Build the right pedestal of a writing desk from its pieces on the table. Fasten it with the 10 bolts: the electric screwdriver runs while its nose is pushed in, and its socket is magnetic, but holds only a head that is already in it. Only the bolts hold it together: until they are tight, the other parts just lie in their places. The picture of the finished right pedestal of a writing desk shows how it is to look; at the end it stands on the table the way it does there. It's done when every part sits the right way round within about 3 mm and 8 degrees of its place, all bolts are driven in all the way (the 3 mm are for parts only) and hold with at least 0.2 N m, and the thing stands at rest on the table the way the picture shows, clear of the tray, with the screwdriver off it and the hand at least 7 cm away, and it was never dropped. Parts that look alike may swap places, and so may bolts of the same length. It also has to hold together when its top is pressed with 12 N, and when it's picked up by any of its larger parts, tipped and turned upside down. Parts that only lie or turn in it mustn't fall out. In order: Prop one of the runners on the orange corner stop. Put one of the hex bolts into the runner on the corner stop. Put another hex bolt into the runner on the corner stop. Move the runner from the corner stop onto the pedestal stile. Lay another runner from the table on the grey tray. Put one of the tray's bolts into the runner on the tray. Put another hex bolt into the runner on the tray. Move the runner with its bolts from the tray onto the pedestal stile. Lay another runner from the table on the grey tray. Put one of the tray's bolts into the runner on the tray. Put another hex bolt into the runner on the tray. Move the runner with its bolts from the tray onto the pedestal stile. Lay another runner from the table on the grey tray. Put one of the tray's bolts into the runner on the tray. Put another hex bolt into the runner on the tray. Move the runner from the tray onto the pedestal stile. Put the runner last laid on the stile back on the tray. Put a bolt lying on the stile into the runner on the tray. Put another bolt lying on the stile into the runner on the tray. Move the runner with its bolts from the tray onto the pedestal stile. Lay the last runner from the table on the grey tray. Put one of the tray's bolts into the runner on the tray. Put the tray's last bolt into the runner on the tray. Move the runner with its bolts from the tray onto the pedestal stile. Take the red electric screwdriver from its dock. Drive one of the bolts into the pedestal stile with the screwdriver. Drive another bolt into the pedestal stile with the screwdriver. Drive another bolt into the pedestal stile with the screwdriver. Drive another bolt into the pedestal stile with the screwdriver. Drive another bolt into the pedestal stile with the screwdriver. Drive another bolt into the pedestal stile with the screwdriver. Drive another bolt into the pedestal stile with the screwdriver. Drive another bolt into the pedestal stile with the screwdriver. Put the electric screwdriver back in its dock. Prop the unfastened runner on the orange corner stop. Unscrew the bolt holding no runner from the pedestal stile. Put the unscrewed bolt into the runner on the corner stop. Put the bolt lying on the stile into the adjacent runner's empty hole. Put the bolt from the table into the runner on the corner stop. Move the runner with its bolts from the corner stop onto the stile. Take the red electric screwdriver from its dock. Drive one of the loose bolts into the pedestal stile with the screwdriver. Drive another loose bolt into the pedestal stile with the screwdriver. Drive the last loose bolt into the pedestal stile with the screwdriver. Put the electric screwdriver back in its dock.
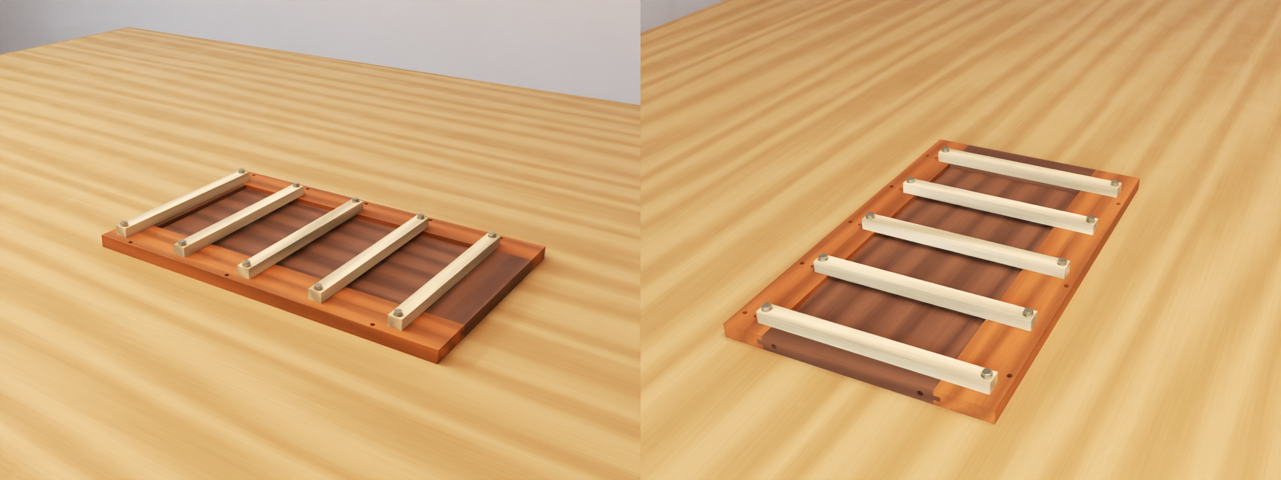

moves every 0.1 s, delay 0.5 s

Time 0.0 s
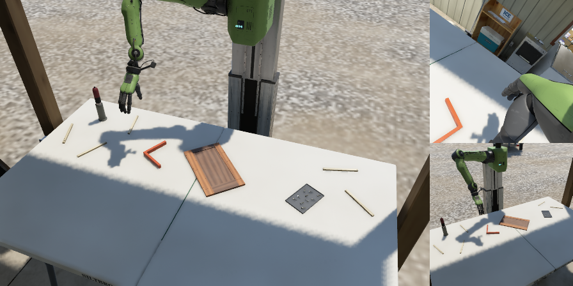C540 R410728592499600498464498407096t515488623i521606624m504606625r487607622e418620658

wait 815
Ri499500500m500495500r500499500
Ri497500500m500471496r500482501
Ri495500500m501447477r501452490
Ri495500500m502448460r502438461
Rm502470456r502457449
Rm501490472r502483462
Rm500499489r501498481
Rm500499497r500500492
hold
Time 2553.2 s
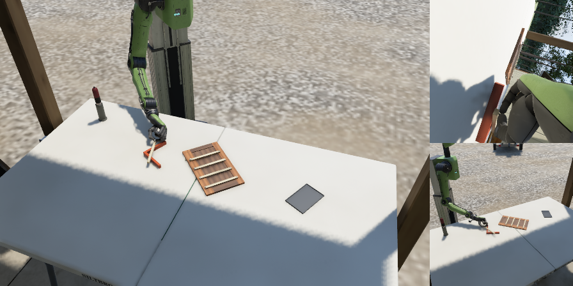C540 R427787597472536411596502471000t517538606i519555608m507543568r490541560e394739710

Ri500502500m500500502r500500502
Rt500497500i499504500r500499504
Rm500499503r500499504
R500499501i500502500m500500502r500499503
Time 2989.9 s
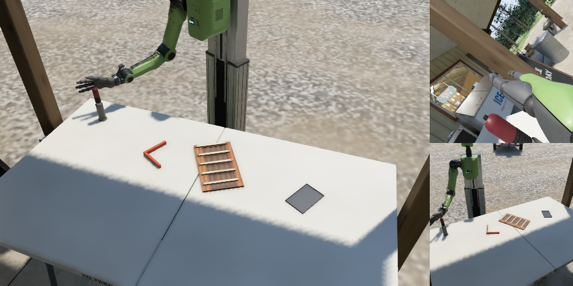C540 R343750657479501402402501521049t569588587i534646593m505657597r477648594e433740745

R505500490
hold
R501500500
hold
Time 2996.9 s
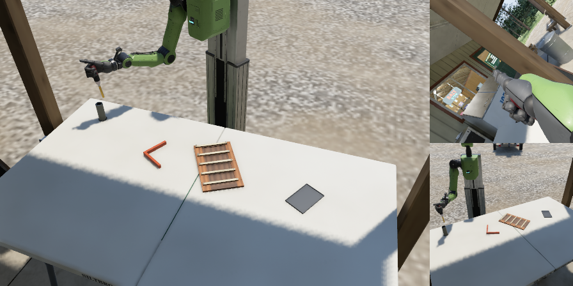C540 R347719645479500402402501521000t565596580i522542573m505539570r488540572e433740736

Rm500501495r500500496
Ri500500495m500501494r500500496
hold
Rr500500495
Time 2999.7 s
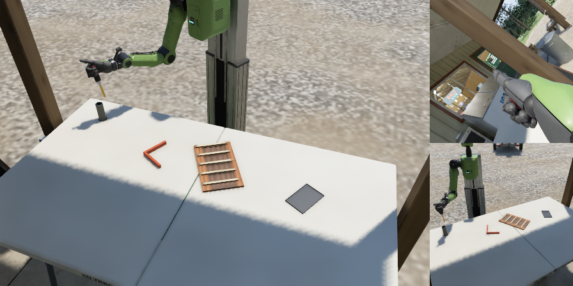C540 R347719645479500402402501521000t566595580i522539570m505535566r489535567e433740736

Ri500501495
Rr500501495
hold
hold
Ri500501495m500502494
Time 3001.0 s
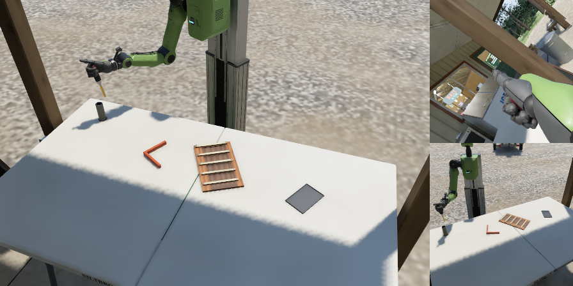C540 R347719645479500402402501521000t566595580i522538569m505534564r489534566e433740736

Ri500501494
hold
hold
Rm500503494r500502495
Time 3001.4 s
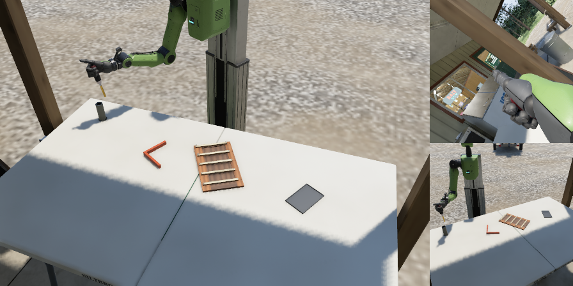C540 R347719645479500402402501521000t566595580i522537569m505534564r489534566e433740736

hold
hold
Rr500502495
hold
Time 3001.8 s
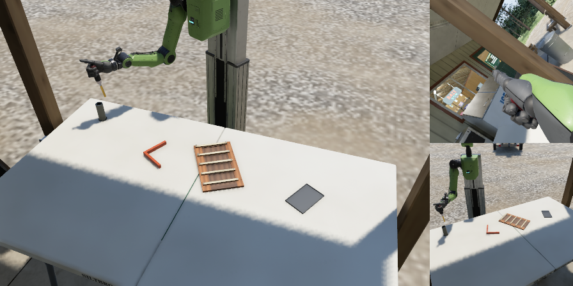C540 R347719645479500402402501521000t566595580i522537568m505534564r489534565e433740736

hold
Rm500503494
Rr500502495
hold
hold
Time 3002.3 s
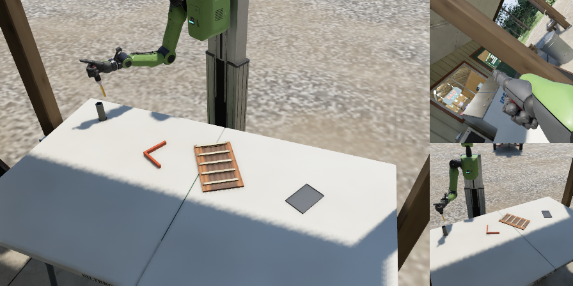C540 R347719645479500402402501521000t566595580i522537568m505533563r489533565e433740736

Rr500502495
hold
hold
Rm500503494
hold
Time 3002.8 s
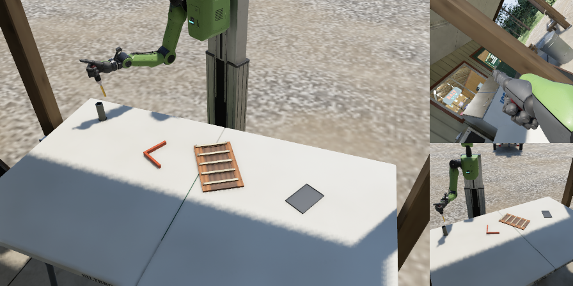C540 R347719645479500402402501521000t566595580i522537568m505533563r489533564e433740736

Rr500502495
hold
hold
hold
Rr500502495
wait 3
Ri500502494m500503494
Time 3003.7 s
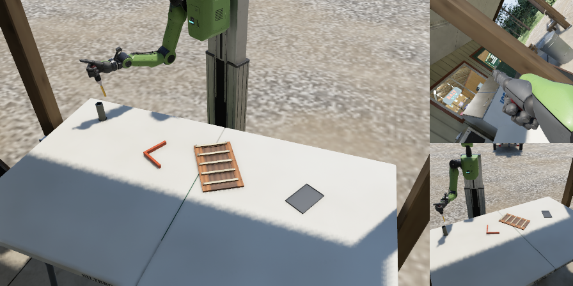C540 R347719645479500402402501521000t566595580i522536567m505533562r489533564e433740736

hold
hold
Rr500502495
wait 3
Rr500502495
hold
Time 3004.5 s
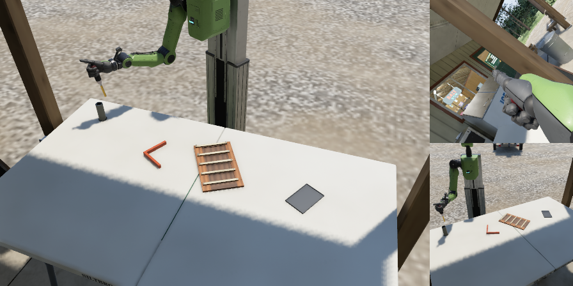C540 R347719645479500402402501521000t566595580i522536567m505533561r489532563e433740736

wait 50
R501499500
R507498500499499499500
R517498501496499498500
R529499503493498497500
R539500504489497496500
R534512502491498493500
R520529497496499491500
R507533494500500492500
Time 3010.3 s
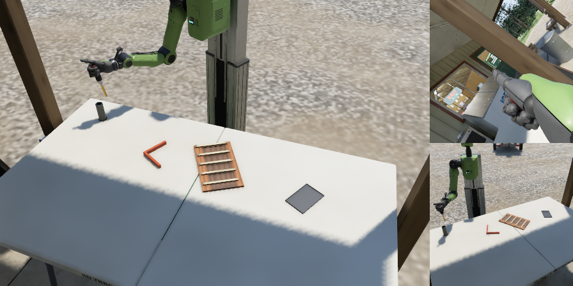C540 R351718645480497402402503520000t566595580i522536567m505533561r489532563e435741737

R500526495502500494500
R498514497
hold
hold
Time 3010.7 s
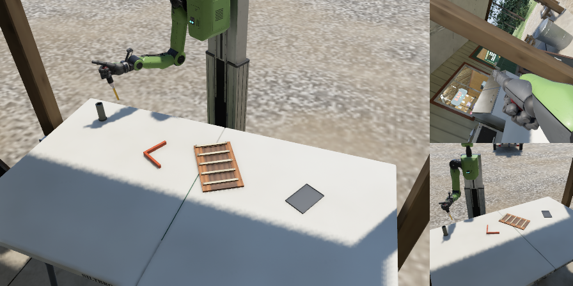C540 R364724646482487402402515516000t566595580i522536567m505533561r489532563e448744738

hold
hold
hold
B500500502
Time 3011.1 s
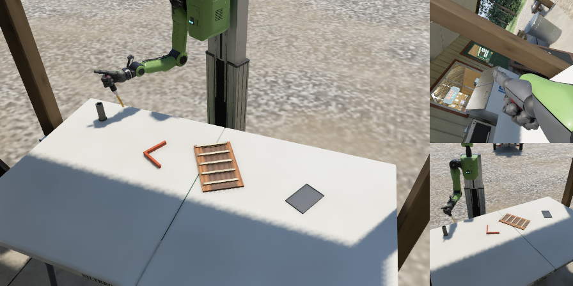C540 R363731644481489402403520517000t566595580i522536567m505533561r489532563e449744737

R502499497 B499500507
R505500492 B498500516
R509500486r500502495 B497500524
R511499483501499499500 B496500532
R511499483 B495500540
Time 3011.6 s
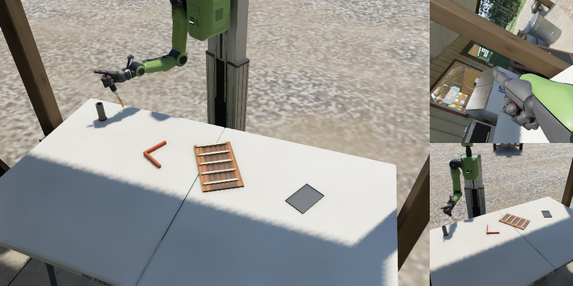C540 R363731644481490402403520517000t566595580i522536567m505533561r489532563e449744737

R512499484 B494500547
R512499484501499500500i500502495 B494500553
R512499486 B493500559
R511499487501499500500 B492499564
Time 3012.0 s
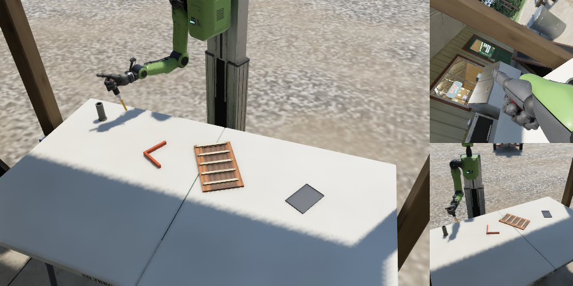C540 R373731631488490401403520510000t566595580i522536567m505533561r489532563e453743729

R511499489501499499500 B491499569
R511499491 B491499573
R511499493501499500500 B491499577
R509499494 B490499580
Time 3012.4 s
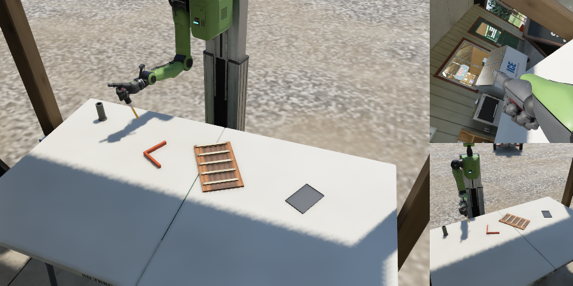C540 R398731608505491401402520493000t566595580i522536567m505533561r489532563e460742718

R507499496501499500500 B490499581
R497500501501500500500 B500500497
R498500500
R504498498
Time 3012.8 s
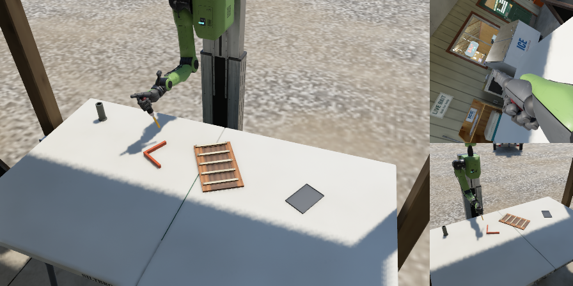C540 R434731587528491404407521471000t566595580i522536567m505532561r489532563e470741709

R504498499
R501498500
hold
hold
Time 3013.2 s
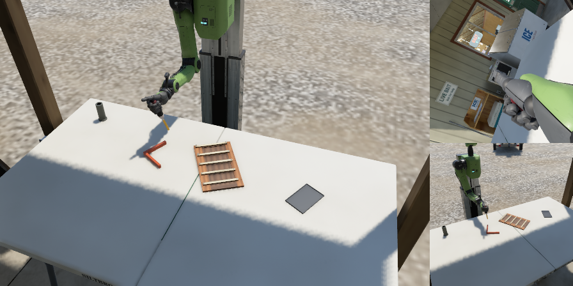C540 R438732586531492405408521468000t566595580i522536567m505532561r489532563e471741708

hold
R501498500
hold
R500499500
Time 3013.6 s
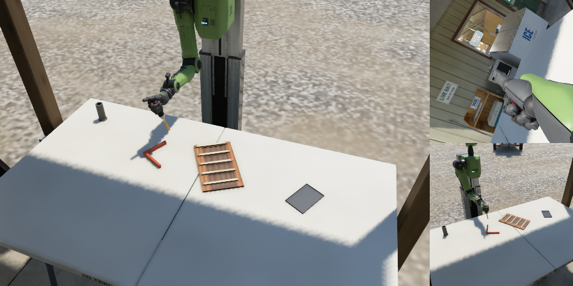C540 R439732586531492405408521468000t566595580i522536567m505532561r489532563e471741708

hold
hold
hold
hold
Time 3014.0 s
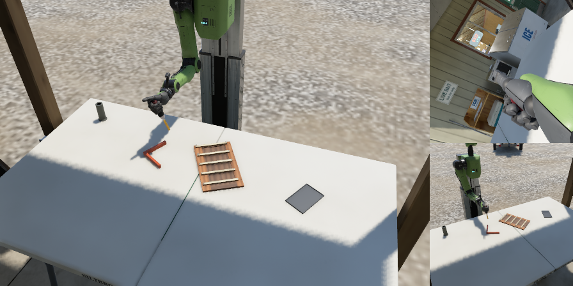C540 R439732586531492405408521468000t566595580i522536567m505532561r489532563e471741708

R500499500
hold
hold
R500499500
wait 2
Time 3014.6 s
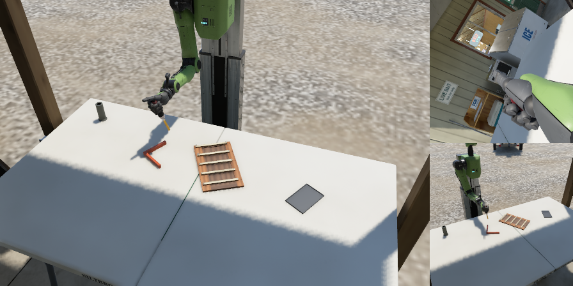C540 R439732586531492405408521468000t566595580i522536567m505532561r489532563e471741708

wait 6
R498499502 B501500489
R485500509500501500500 B503500472
R470501517500502499500 B505500460
R468500519 B505500459
R480499513500501500500r500502495 B500500502
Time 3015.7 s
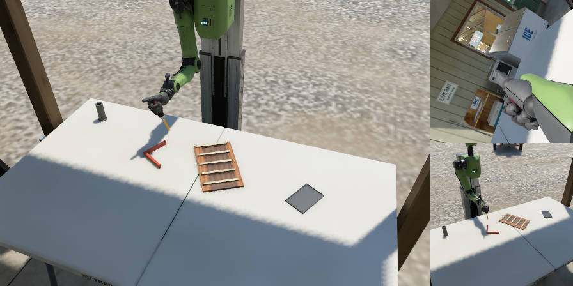C540 R439732586531492405408521468000t566595580i522536567m505532561r489532563e470741708

R501498500
R516498490501499500500
R498499502501500501500 B500500496
R486500509
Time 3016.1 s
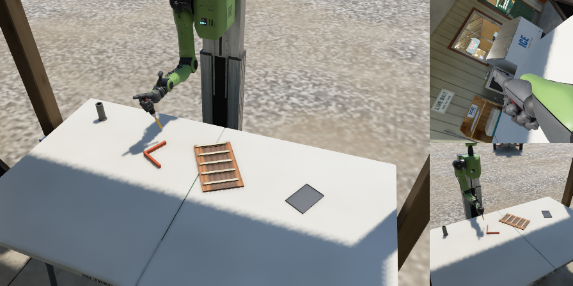C540 R418732596521491403405521477000t566595580i522536567m505532561r489532563e460743716

R490500507
R500499501
R505499498
R504500497
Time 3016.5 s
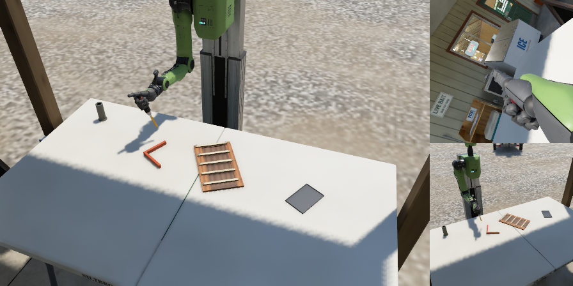C540 R422732594523491403405521475000t566595580i522536567m505532561r489532563e460743715

hold
R499499501
hold
hold
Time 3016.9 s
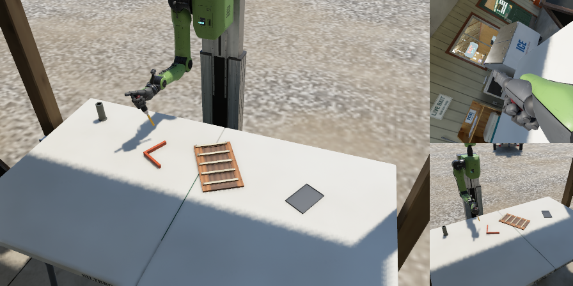C540 R417732597522491403405521477000t566595580i522536567m505532561r489532563e459743716

hold
hold
hold
hold
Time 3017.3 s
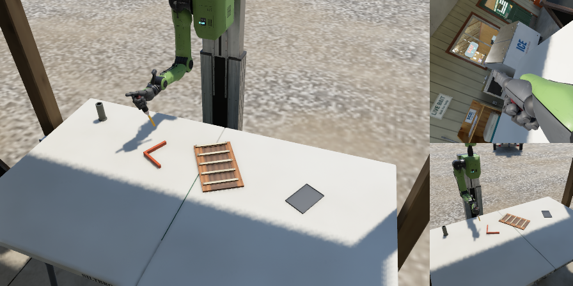C540 R417732597522491403405521476000t566595580i522536567m505532561r489532563e459743716

hold
hold
hold
hold
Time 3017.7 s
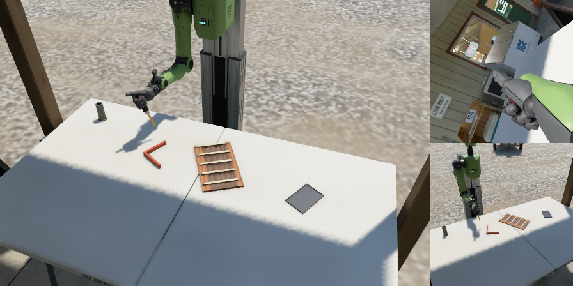C540 R417732596522491403405521476000t566595580i522536567m505532561r489532563e459743716

hold
hold
hold
hold
hold
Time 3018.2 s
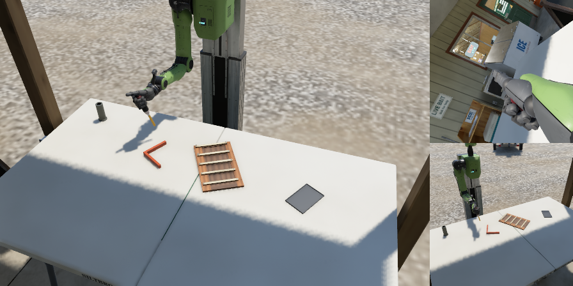C540 R418732596522491403405521476000t566595580i522536567m505532561r489532563e459743716

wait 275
R494500502500500500500
R486501505499501502500
R476501509499501503500r500502495
R468501513498501504500
R462499517498501505500
R458496519498500506500
R456493520497500506500
R456491520497499506500
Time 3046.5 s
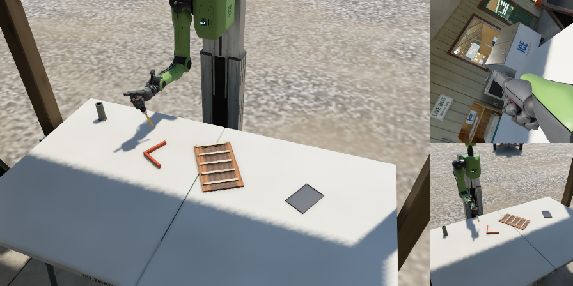C540 R413732598522491403405519477000t566595580i522536567m505532561r489532563e457743717

R458489520498499506500
R459488519498499505500r500502495
R460485519498498505500
R460481520498498506500i500502495
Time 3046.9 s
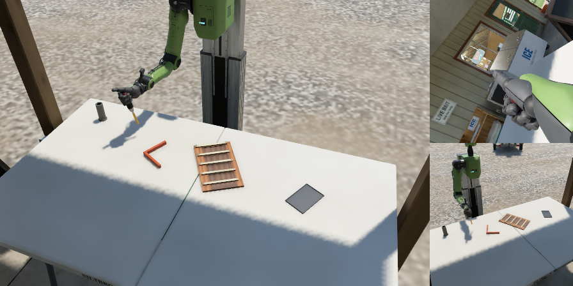C540 R394731607522488403403509477000t566595580i522536567m505532561r489532563e437741726

R462478520499497506500
R464475520499497505500
R468475518499497505500r500502495
R473477516499497505500
